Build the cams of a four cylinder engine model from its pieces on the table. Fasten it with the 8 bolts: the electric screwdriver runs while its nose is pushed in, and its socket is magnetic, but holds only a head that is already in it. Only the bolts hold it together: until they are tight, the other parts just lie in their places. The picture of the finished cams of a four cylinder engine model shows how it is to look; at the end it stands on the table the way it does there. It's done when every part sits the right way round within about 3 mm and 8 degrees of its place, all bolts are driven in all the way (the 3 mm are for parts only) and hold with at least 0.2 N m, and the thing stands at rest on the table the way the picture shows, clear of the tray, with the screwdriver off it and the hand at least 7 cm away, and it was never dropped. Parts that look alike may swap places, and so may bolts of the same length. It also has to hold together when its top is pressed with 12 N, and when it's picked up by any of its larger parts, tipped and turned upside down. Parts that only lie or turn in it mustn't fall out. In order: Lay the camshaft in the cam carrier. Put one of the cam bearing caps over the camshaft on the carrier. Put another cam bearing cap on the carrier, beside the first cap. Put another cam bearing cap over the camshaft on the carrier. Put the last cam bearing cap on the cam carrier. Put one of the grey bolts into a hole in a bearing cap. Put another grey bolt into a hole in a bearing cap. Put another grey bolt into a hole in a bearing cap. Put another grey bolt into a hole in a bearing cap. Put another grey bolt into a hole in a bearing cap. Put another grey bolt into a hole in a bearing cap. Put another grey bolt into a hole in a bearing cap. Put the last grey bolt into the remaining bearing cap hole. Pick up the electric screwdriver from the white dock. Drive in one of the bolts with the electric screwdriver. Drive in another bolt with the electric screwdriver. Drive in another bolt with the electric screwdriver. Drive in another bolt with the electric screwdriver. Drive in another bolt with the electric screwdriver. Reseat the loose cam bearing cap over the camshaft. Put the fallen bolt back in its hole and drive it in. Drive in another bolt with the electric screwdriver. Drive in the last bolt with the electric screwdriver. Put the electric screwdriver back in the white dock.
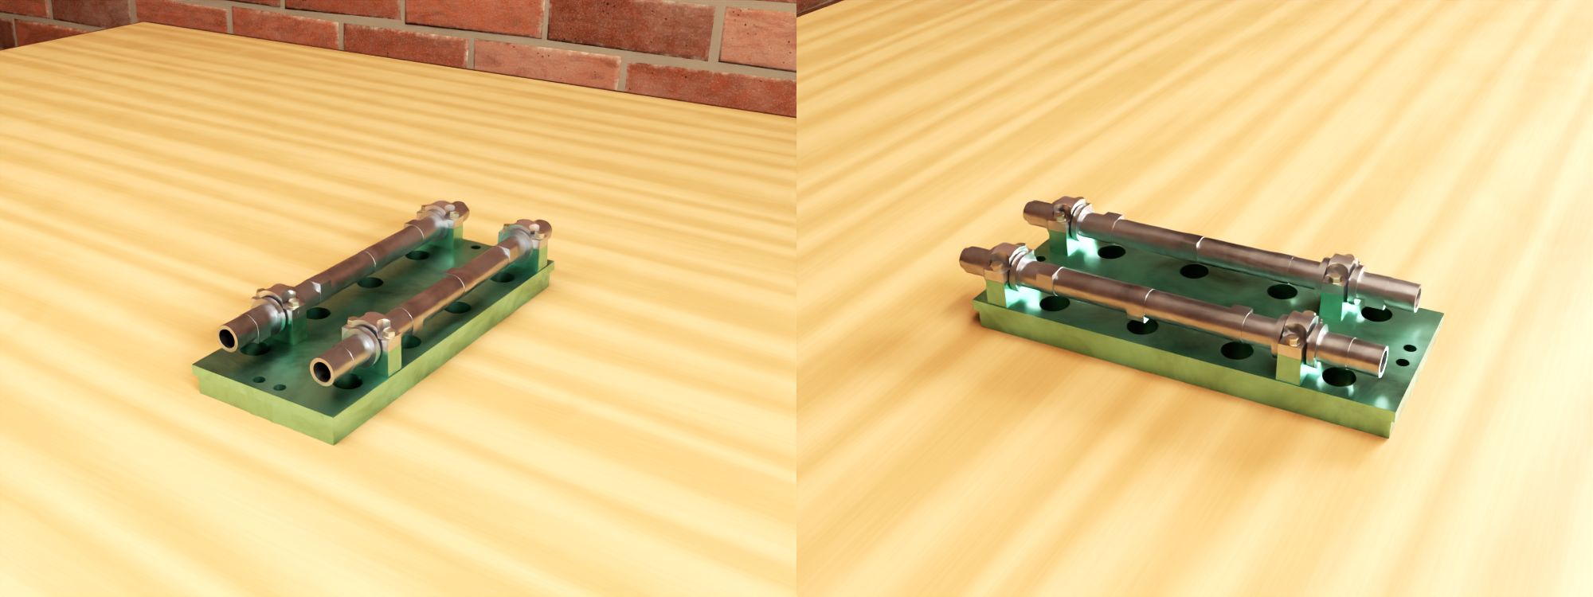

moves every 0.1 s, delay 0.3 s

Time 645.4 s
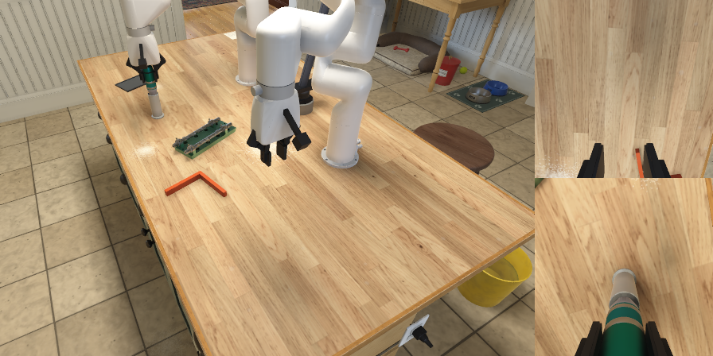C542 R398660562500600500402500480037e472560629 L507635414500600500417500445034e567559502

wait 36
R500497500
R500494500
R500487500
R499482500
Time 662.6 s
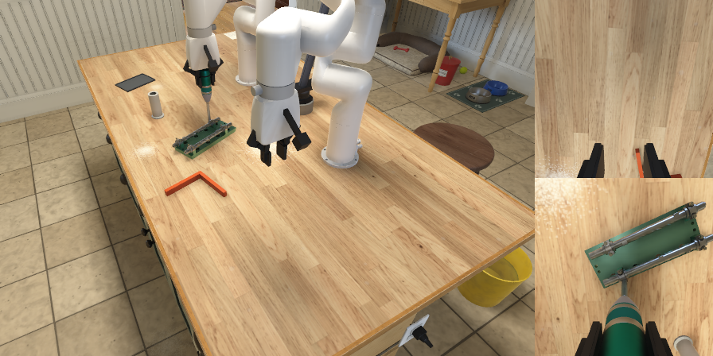C542 R452652539500600499411500454037e489559634 L507635414500600500417500445034e567559502

hold
hold
R500506502
hold
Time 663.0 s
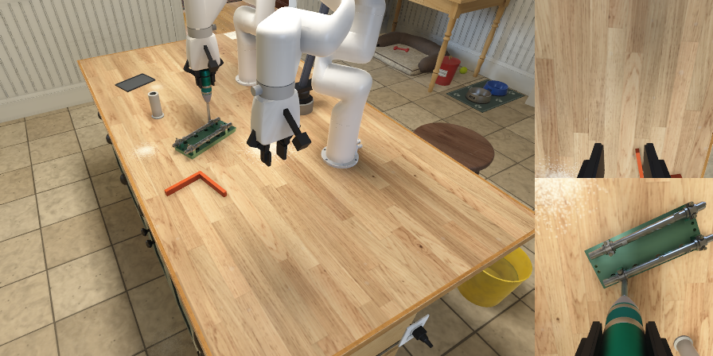C542 R452652539500600499411499454037e489559634 L507635414500600500417500445034e567559502

R500506502
hold
R501506502
hold
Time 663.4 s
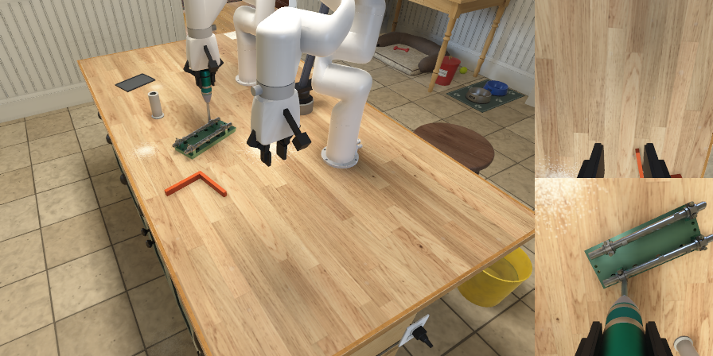C542 R452653539500600499411500454037e488559634 L507635414500600500417500445034e567559502

R501506502
hold
R500507502
hold
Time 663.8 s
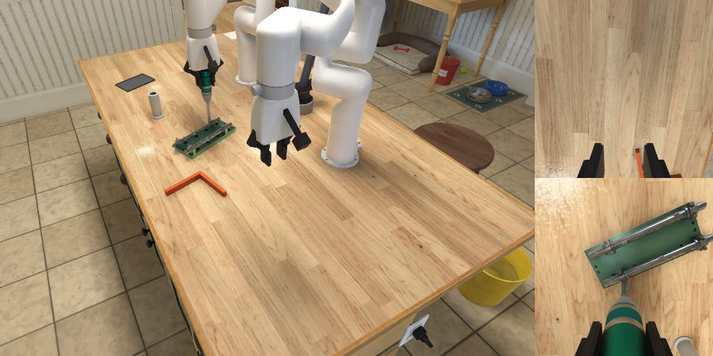C542 R452653539500600499411500454037e488559634 L507635414500600500417500445034e567559502

hold
hold
hold
hold
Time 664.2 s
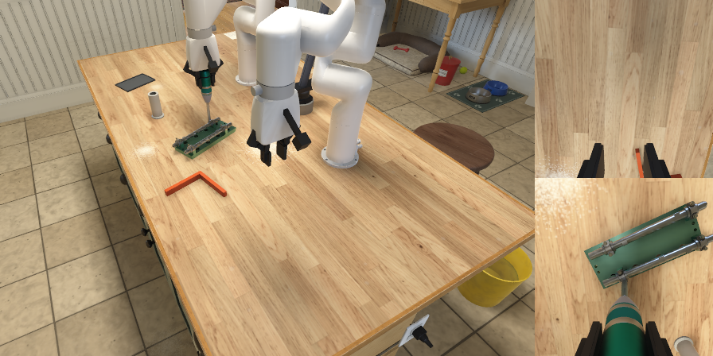C542 R452653539500600499411500454037e488559634 L507635414500600500417500445034e567559502

hold
hold
hold
hold
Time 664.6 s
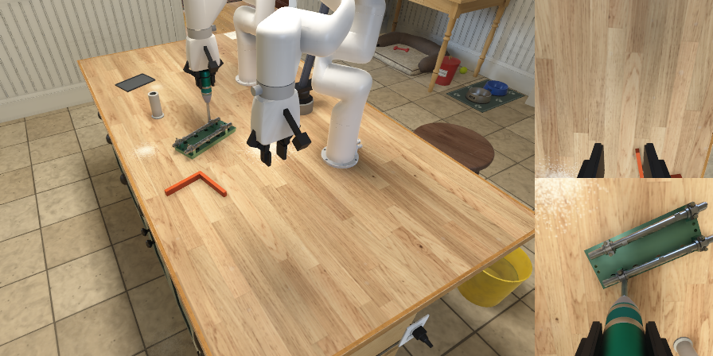C542 R452653539500600499411500454037e488559634 L507635414500600500417500445034e567559502

hold
hold
hold
hold
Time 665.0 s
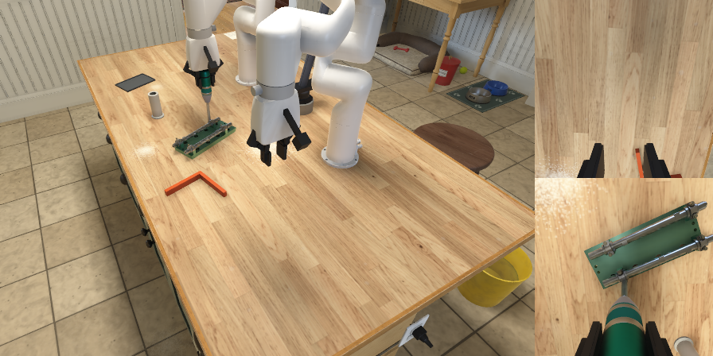C542 R452653539500600499411500454037e488559634 L507635414500600500417500445034e567559502

hold
hold
hold
hold
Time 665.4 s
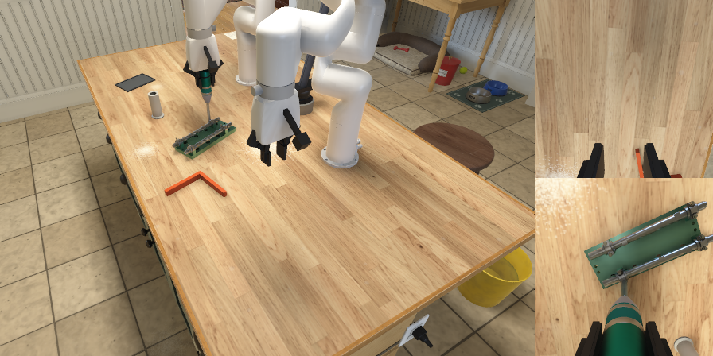C542 R452653539500600499411500454037e488559634 L507635414500600500417500445034e567559502

hold
hold
hold
hold
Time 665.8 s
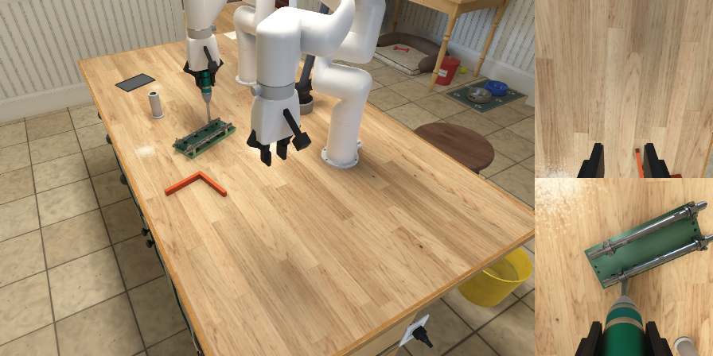C542 R452653539500600499411500454037e488559634 L507635414500600500417500445034e567559502

hold
hold
hold
hold
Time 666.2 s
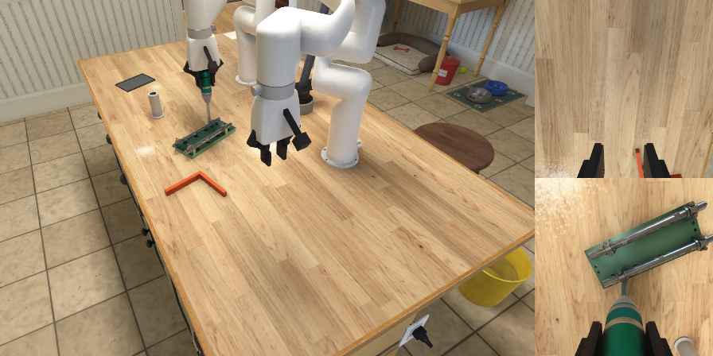C542 R452653539500600499411500454037e488559634 L507635414500600500417500445034e567559502

hold
hold
hold
hold
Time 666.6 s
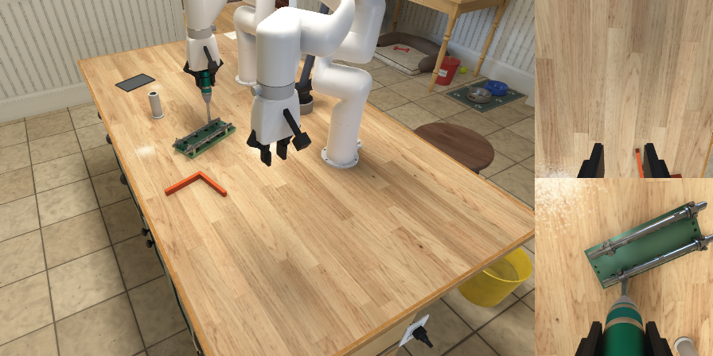C542 R452653539500600499411500454037e488559634 L507635414500600500417500445034e567559502

hold
hold
hold
hold
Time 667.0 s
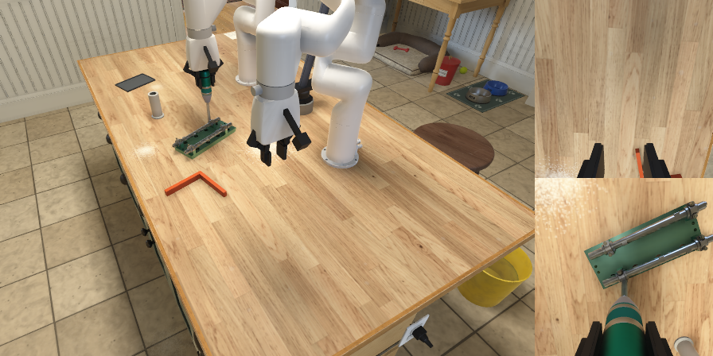C542 R452653539500600499411500454037e488559634 L507635414500600500417500445034e567559502

hold
hold
hold
hold
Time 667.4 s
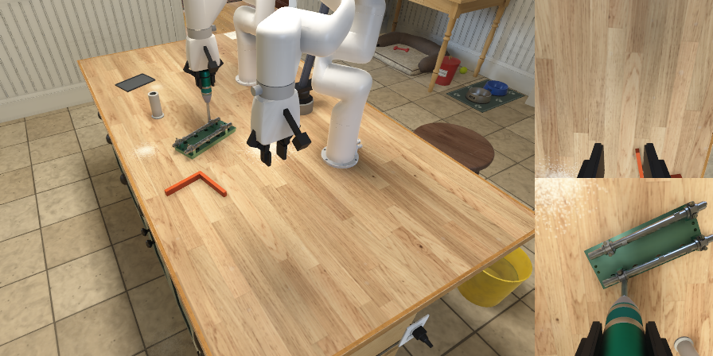C542 R452653539500600499411500454037e488559634 L507635414500600500417500445034e567559502

hold
hold
hold
hold
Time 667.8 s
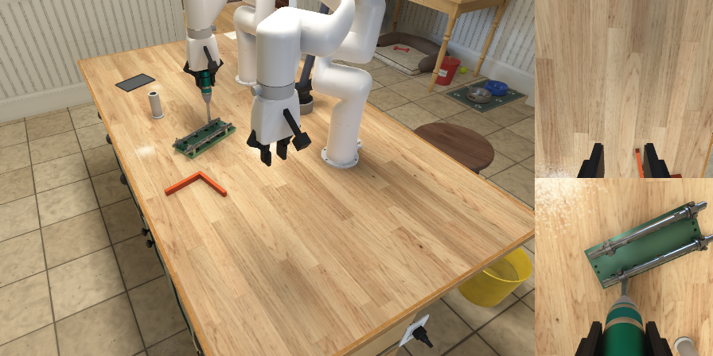C542 R452653539500600499411500454037e488559634 L507635414500600500417500445034e567559502

hold
hold
hold
hold
